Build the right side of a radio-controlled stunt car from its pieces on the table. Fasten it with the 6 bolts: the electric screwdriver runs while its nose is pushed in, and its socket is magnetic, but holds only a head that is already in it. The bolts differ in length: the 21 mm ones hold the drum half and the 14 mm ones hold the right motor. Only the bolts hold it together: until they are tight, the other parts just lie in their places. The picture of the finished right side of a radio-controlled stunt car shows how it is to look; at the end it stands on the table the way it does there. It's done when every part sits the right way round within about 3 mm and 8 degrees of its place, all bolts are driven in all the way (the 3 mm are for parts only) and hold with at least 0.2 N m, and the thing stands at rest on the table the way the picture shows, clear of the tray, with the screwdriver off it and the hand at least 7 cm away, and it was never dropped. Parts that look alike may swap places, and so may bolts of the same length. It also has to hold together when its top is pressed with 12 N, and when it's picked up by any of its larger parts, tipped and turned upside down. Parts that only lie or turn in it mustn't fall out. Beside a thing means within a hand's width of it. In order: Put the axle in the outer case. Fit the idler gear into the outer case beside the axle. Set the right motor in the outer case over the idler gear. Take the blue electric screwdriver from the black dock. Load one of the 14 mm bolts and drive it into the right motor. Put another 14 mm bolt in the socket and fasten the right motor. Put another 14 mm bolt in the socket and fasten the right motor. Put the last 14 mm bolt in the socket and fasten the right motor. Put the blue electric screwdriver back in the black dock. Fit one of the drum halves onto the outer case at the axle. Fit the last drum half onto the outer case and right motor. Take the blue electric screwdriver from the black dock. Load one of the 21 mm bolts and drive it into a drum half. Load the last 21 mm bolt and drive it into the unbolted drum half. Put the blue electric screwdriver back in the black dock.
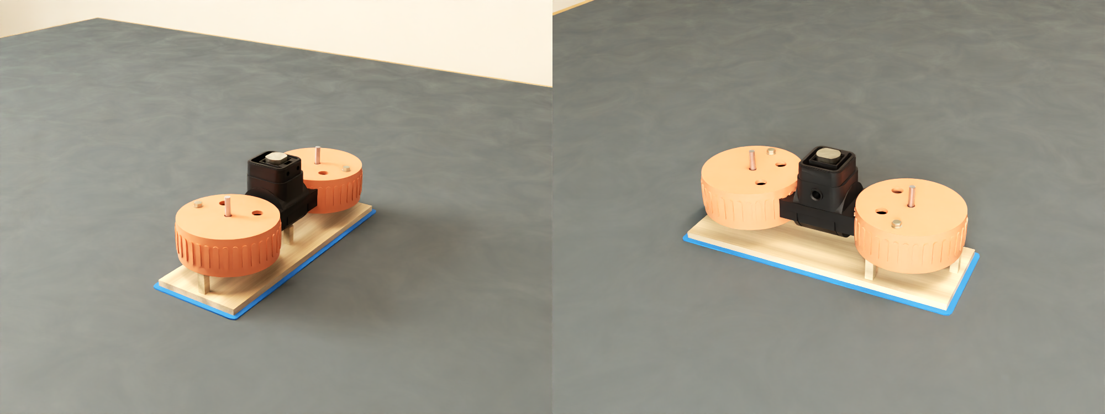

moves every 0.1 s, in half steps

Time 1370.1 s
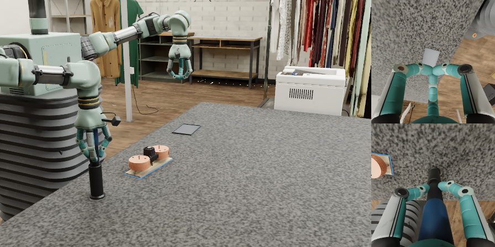C517 R432600508503600501420503440022t500484646i520509646m484511645e372529469 L494567644500600500409500458000t500507633i507496633m494496633e460513706

R496502500
R498496500
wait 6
R496496498t500513494i482491491m516491491
Rt500499500i499500500m501500500
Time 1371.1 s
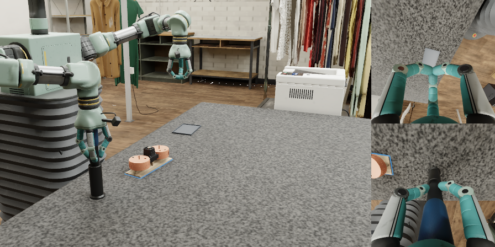C517 R432600508503600501420503440023t500483646i520509647m484511646e373529469 L494567644500600500409500458000t500507633i507496633m494496633e460513706

Rt500499500i501501500m499501500
Rt500498500i502501500m498502500
Rt500497499i502502499m497502499
R498498500t500491500i506504500m493504500
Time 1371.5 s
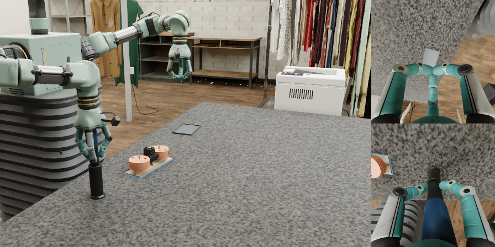C517 R432600508503600501420502441030t500479646i523510647m481513646e372529469 L494567644500600500409500458000t500507633i507496633m494496633e460513706

Rt500481500i512509500m486507501
Ri510508500m487506501
hold
Rm495502500
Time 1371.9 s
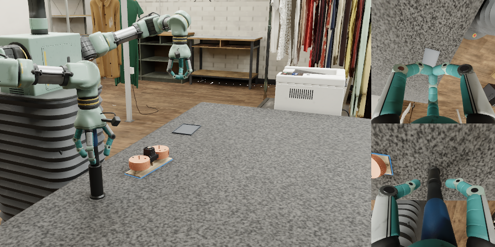C517 R432600508502600501420502440059t500462646i533518647m469519647e372529469 L494567644500600500409500458000t500507633i507496633m494496633e460513706

hold
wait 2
R498496500
R498488500
R498478498
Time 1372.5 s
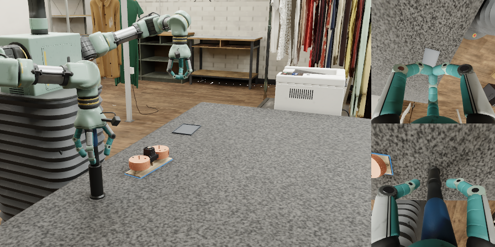C517 R432600508502600501420502440062t500461646i534519647m466519647e372529469 L494567644500600500409500458000t500507633i507496633m494496633e460513706

R498456498
R496432498
R498404500
R498380502
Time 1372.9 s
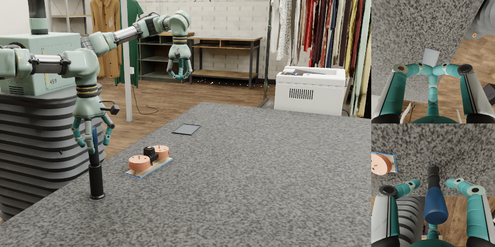C517 R432590508503600501420503441062t500461646i534519647m466519647e371525469 L494567644500600501409500458000t500507633i507496633m494496633e460513706

R500370504
R500370504
R498390504
R498416502
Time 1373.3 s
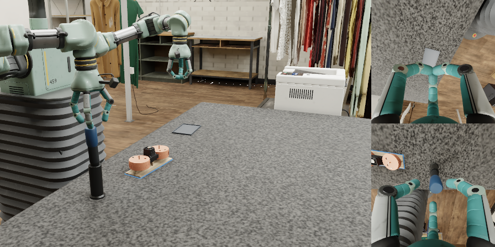C517 R432571508503600501420503440062t500461646i534519647m466519647e370515471 L494567644500600500409500458000t500507633i507496633m494496633e460513706

R498446502
R498470500
hold
hold
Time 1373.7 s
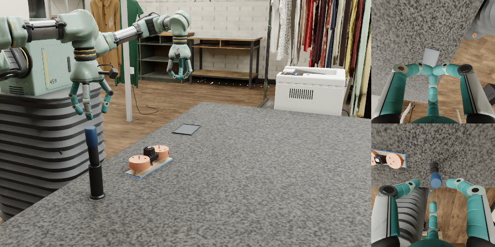C517 R432566508503600501420502441062t500461646i534519647m466519647e370512472 L494567644500600500409500458000t500507633i507496633m494496633e460513706

hold
hold
hold
hold
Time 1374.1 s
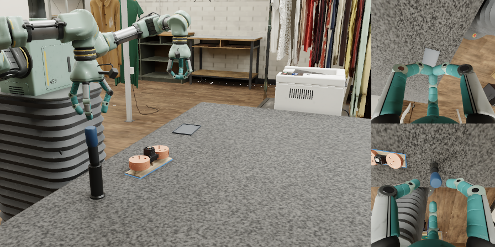C517 R432566508502600501420502441062t500461646i534519647m466519647e370512472 L494567644500600500409500458000t500507633i507496633m494496633e460513706

hold
hold
hold
hold
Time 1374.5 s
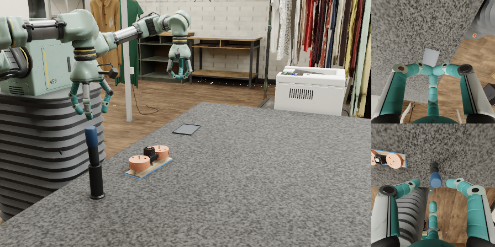C517 R432566508502600501420502440062t500461646i534519647m466519647e370512472 L494567644500600500409500458000t500507633i507496633m494496633e460513706

done
